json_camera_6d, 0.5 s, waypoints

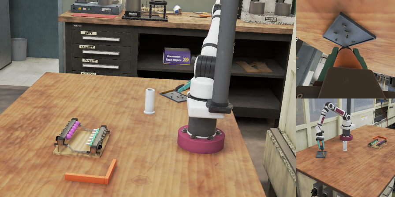R 164 -49 2064, -63 43 65, -46 46 -76, 32. Camera 652, 5 -95 -31
{"arm": {"position": [0.164, -0.049, 2.064], "rotation": [0.625, 0.776, 0.091, -0.464, 0.462, -0.756], "gripper": 0.032}}

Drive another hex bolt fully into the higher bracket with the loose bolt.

{"arm": {"position": [0.161, -0.049, 2.064], "rotation": [0.338, 0.882, -0.328, -0.618, -0.055, -0.784], "gripper": 0.000}}
